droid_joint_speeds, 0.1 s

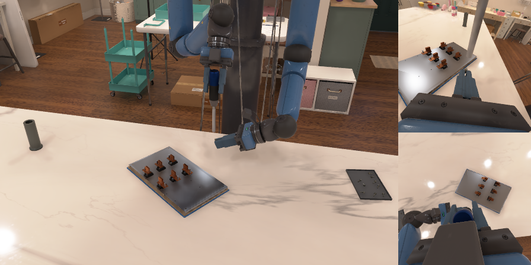R joints -43 -6 134 -20 -104 34, 391 -27 299, 50 1 -87, 0 -100 -2, 35. L joints -4 -5 76 68 -79 74, 380 -5 98, 1 -91 -41, -100 -1 0, 3. Torso joints 785. Camera 1369 166 747, -83 -20 -52, -24 97 0

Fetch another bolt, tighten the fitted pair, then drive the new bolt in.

[-0.03, 0.03, -0.03, -0.01, -0.01, 0.03, 1.00, 0.00, 0.00, -0.01, 0.00, 0.00, 0.00, 0.94, 0.000]
